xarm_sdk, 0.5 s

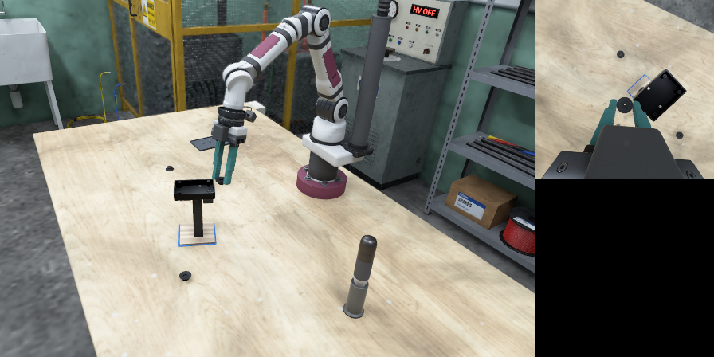R 440 117 212, 22 10 -97, 33 -94 -2, 29. Camera 830 913 728, -48 -72 -50, -85 52 6
arm.set_servo_cartesian([439.6, 117.1, 212.0, -178.8, -13.7, 18.9])
arm.set_gripper_position(306)

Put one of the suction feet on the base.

arm.set_servo_cartesian([456.8, 85.2, 192.8, -179.5, -14.4, 14.8])
arm.set_gripper_position(276)
